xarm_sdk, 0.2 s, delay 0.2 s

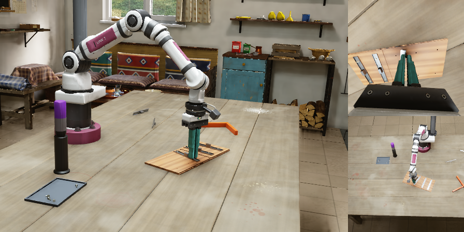R 471 -91 791, 0 1 -100, -57 -82 0, 5. Camera 752 -1339 1242, -26 93 -25, 96 28 4
arm.set_servo_cartesian([470.5, -90.5, 790.6, -179.8, 0.5, -34.9])
arm.set_gripper_position(49)

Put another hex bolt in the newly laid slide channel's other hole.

arm.set_servo_cartesian([478.2, -79.5, 790.6, -179.6, 0.4, -34.8])
arm.set_gripper_position(0)
